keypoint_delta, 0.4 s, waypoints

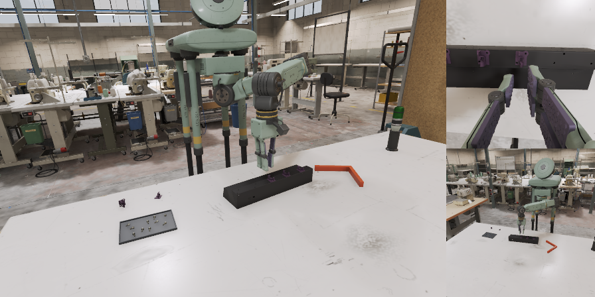R 122 325 743, 0 100 0, -87 0 -50, 20. Base. Camera 429, -2 34 94, 100 6 0

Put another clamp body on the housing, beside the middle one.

R354488511503499492496499511
